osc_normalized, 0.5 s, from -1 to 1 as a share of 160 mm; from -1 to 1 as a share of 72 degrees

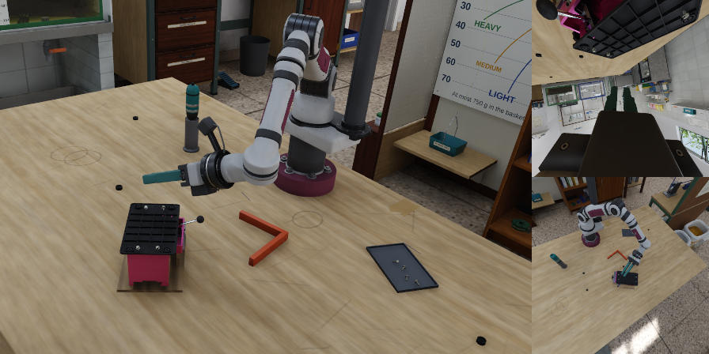R 493 33 184, 32 -85 -41, 94 23 25, 10. Camera 973 785 699, -63 -60 -49, -72 68 9

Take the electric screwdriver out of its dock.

[-0.504, -0.522, 0.169, 0.254, -0.124, -0.220, -0.50]
